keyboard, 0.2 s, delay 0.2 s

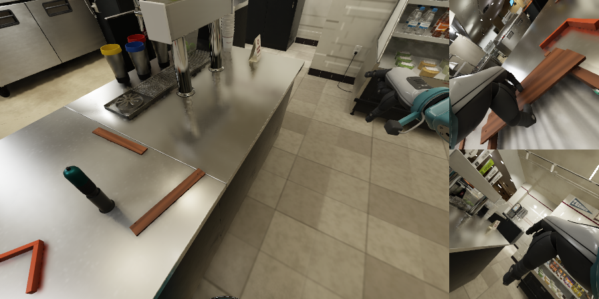R 380 277 437, 0 77 64, 0 -64 77, 72, tips 15 -12 123, 15 105 124, 6 44 75. L -623 556 -127, -16 98 10, 60 18 -78, 20, tips 16 -22 107, 17 -70 108, 6 -45 63. Base. Head 0 48. Camera 593, 0 74 67, 100 0 0

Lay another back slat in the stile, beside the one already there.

R> x1 L> f1 x15
